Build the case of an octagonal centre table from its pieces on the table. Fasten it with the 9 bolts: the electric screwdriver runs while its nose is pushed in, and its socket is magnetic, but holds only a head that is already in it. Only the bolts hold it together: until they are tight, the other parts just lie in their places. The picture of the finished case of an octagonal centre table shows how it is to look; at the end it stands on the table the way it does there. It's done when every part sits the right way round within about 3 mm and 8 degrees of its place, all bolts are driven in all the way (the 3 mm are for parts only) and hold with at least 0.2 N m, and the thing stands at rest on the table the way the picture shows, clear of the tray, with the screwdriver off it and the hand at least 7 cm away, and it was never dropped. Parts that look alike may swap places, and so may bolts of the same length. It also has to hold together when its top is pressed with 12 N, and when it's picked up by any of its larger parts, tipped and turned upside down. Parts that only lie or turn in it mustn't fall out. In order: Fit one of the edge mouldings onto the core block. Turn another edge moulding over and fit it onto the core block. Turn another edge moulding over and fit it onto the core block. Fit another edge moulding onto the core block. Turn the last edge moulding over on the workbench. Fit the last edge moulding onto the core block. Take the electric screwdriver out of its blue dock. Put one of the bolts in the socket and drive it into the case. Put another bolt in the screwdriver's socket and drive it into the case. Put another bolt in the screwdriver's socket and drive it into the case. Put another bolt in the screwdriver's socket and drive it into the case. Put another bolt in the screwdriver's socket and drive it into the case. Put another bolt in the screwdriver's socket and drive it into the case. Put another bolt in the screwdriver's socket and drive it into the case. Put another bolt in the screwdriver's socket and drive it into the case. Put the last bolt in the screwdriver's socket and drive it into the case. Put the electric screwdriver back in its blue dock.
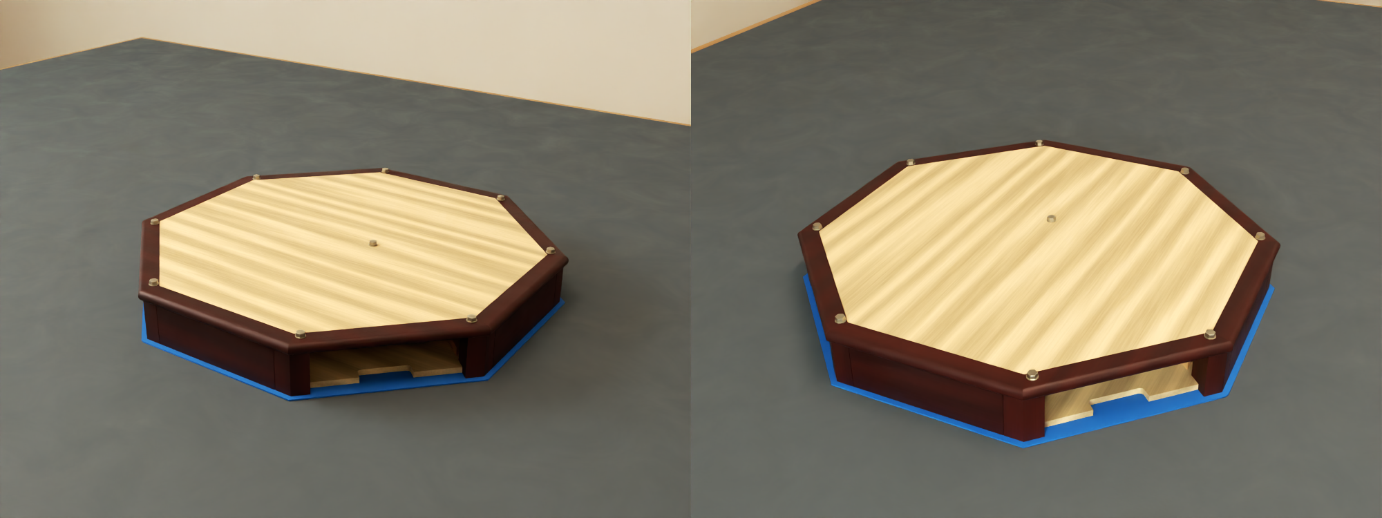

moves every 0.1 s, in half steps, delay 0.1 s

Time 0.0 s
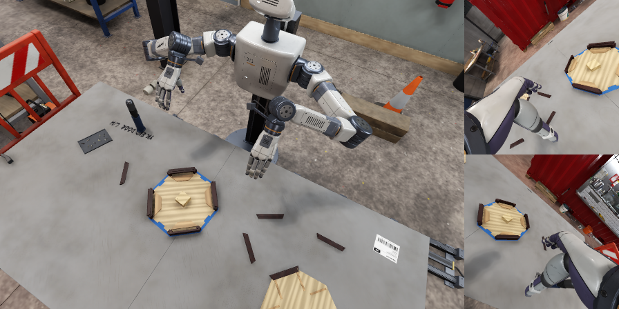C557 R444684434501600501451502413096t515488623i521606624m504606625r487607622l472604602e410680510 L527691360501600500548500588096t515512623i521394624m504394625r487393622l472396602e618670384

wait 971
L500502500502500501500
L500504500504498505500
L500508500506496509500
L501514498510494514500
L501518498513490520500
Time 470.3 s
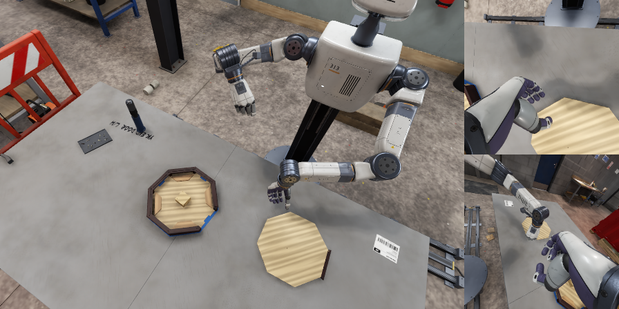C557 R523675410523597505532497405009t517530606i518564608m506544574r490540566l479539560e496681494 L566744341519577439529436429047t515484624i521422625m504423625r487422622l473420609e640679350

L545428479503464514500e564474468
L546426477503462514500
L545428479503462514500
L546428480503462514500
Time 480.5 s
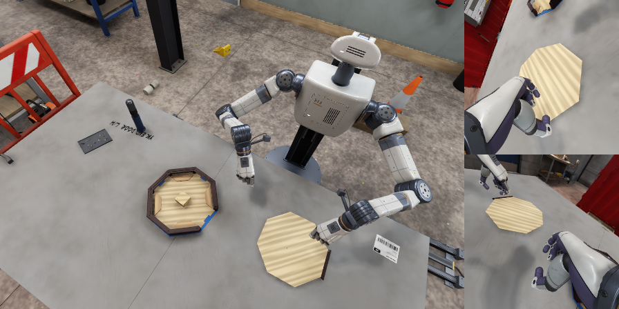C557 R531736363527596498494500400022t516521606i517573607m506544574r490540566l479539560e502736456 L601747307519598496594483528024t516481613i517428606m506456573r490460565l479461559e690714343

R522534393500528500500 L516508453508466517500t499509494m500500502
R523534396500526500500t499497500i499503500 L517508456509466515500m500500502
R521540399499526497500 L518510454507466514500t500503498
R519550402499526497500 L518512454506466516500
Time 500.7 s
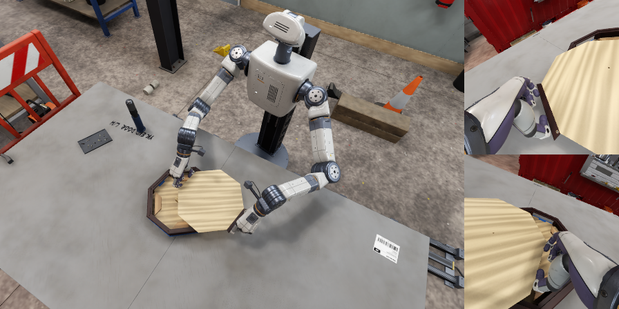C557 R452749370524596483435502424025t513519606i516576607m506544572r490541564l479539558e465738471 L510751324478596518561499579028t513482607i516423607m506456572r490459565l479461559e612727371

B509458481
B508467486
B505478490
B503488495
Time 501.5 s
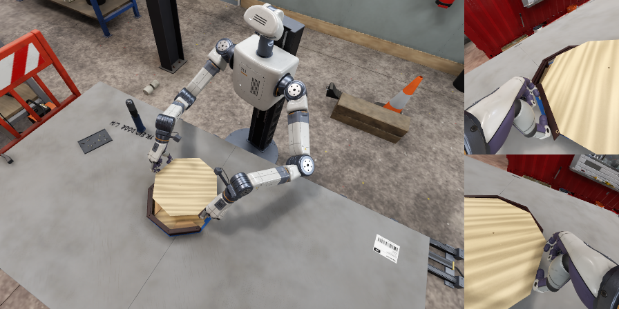C557 R429749386522596482431502428025t513519606i516576607m506544572r490541564l479539558e444738489 L484751336479596519566499575028t513482607i516423607m506456572r490459565l479461559e584727379

hold
hold
hold
hold
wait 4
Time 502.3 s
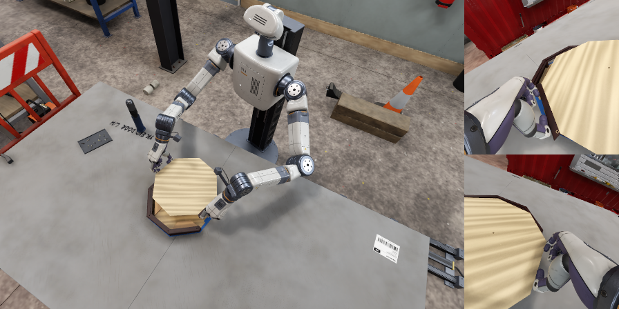C557 R429749386522596482431502428025t513519606i516576607m506544572r490541564l479539558e444738489 L484751336479596519566499575028t513482607i516423607m506456572r490459565l479461559e584727379

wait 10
R513496487498494499500 L486494510
R511490476498492499500 L489488502499500502500
R507486459499490502500 L488486492499498502500
R503488440499488502500 L488488478499496502500
R501494429499486502500 L487494472499494502500
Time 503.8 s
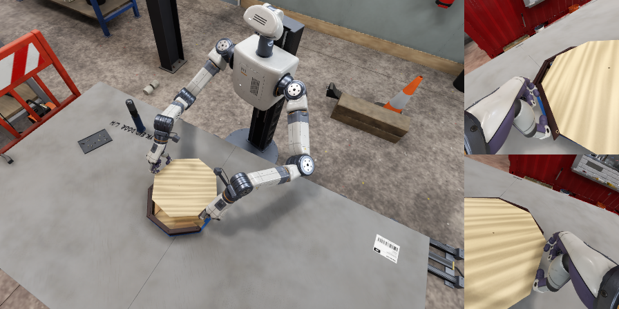C557 R428748383523596482433502426026t513519606i516576607m506544572r490541564l479539558e444736486 L484750334478596519564500577028t513482607i516423607m506456572r490459565l479461559e583726378

R501502429497486501500 L487502472499494502500
R503508440497488501500 L487508480499494502500
R509514461497490501500 L486514493
R513514477t503498500 L486514503
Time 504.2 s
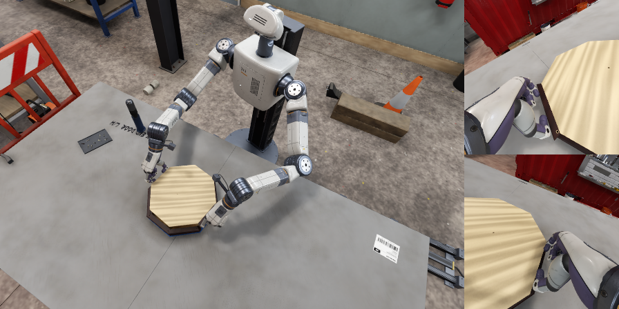C557 R425749372524596483438502422026t513519606i516576607m506544572r490541564l479539558e447728477 L484751327477596517559500581028t513482607i516423607m506456572r490459565l479461559e581725378

R514508485 L486508510
hold
hold
hold
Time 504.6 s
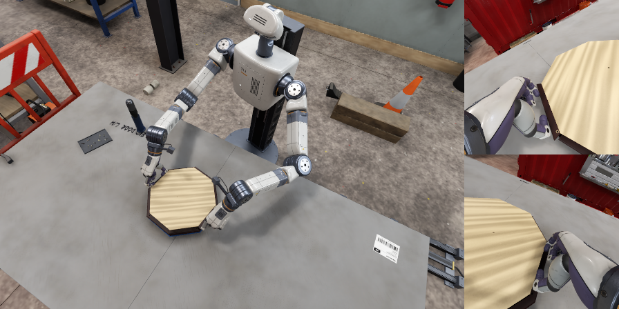C557 R424752370524596483439501421026t513519606i516576607m506544572r490541564l479539558e447727476 L484753326477596516558500581028t513482607i516423608m506456572r490459565l479461559e581726378

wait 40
R517498492 L485500512
R517504492 L485506512
R516508494 L485510512
R514508493 L486510510
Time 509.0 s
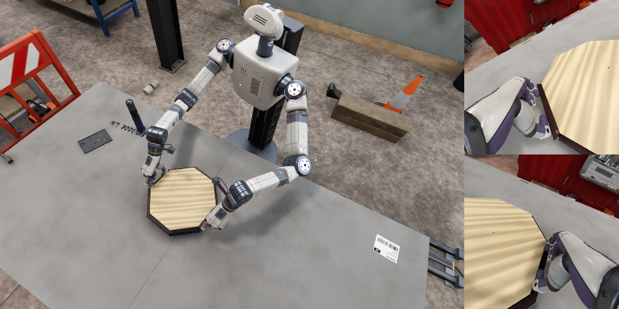C557 R424752370524596483439501421026t513519606i516576607m506544572r490541564l479539558e448728476 L484754326477596516558500581028t513482607i516423608m506456572r490459565l479461559e581726378

R513506494 L487506508
R512504493 L489504510
R511502495 L490500508
R508500496 L493500507
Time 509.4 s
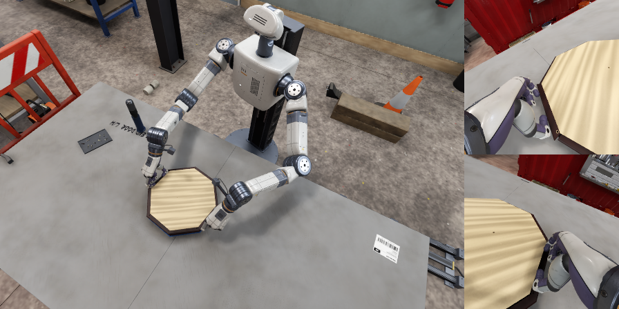C557 R424754370524596483439501421026t514519606i516576607m506544572r490541564l479539558e448729477 L484756326477596517559500581028t513482607i516423608m506456572r490459565l479461559e580727379

hold
R507500497
L492496504499502502500
hold
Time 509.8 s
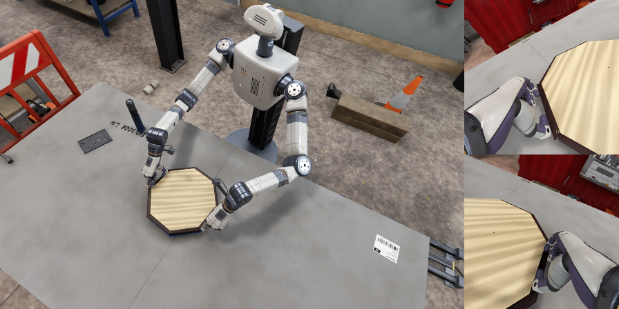C557 R424754370524596483439501421026t514518606i516576607m506544572r490541564l479539558e448729477 L484756326477596517559500581028t514482607i516423608m506456572r490459565l479461559e581727379

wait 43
R506496499 L495496504
R504496501 L499496502
R502496501 L500496500
R499496502 L503496499
R496496502i500501500 L504494498
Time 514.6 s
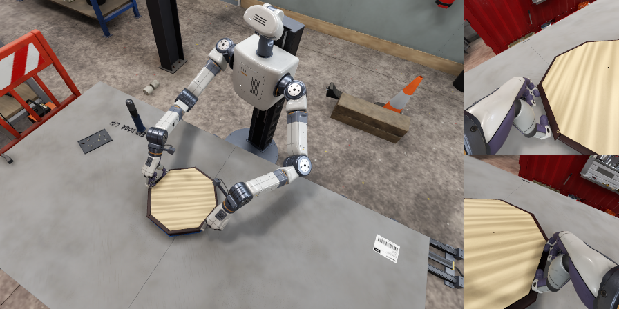C557 R424754371524596483440501420027t515518606i516576607m506544572r490541564l479539558e448729477 L484756326477596517560501580028t514483607i516423608m506456572r490459565l479461559e581727379

R494494506 L505494496t501501500i500499500m500500502r500501501l500500501
R493494507 L507494493t501501500
R494496506t500499500i500501500m500500502r500500502l500500501 L507496493
R496500502
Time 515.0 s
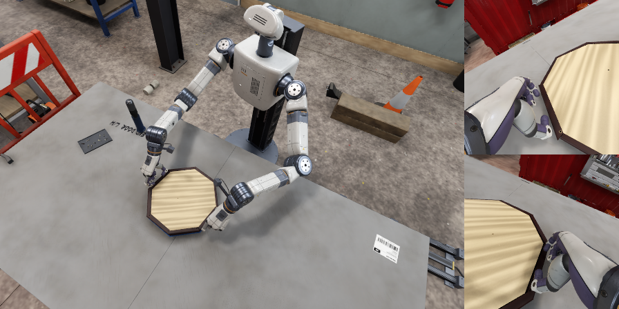C557 R423753371524596483440501420028t516517606i516577607m506544572r490541564l479539558e447729478 L485755325476596516560501580029t516484607i516423608m506456574r490460565l479461559e581727379

hold
hold
hold
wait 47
L502506501500502500500
